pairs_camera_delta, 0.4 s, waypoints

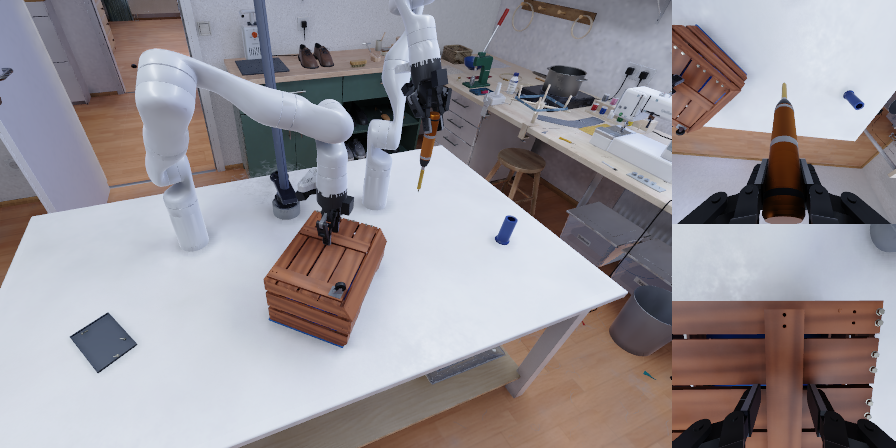R -13 20 937, -2 76 65, 38 -59 71, 49. L 253 -265 914, 20 95 25, 88 -29 39, 31. Camera 807, 3 -77 -64

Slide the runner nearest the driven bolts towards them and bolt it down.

R: grip=-49 | L: position x=+0 y=-1 z=+0 grip=-30
